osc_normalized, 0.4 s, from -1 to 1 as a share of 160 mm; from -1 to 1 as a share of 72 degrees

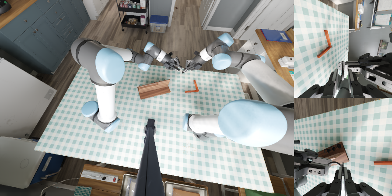R 463 -218 245, 1 43 -90, 0 -90 -43, 3. L 474 -155 240, -18 -89 -42, -2 -43 90, 22. Camera -100 9 842, 42 6 -91, 15 -99 0

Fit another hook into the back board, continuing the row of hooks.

[0.000, -0.001, 0.000, 0.000, 0.000, 0.000, 1.00, -0.004, -0.018, -0.012, 0.000, 0.000, 0.000, 0.49]
